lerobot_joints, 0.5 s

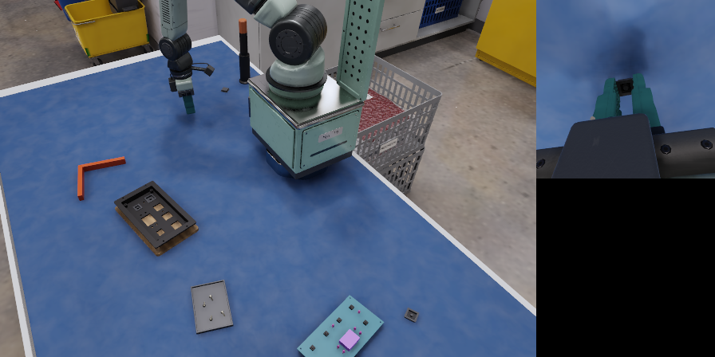R joints 55 51 -3 120 5 12 -45, 198 -356 805, -5 4 -100, -31 -95 -2, 18. Camera 574 795 1602, -37 -62 -69, -86 51 0
{"j1.pos": 55.1, "j2.pos": 51.0, "j3.pos": -3.3, "j4.pos": 120.2, "j5.pos": 5.4, "j6.pos": 12.0, "j7.pos": -44.8, "grip.pos": 19}

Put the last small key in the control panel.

{"j1.pos": 31.4, "j2.pos": 48.6, "j3.pos": -10.5, "j4.pos": 119.6, "j5.pos": 17.6, "j6.pos": 25.9, "j7.pos": -21.9, "grip.pos": 14}
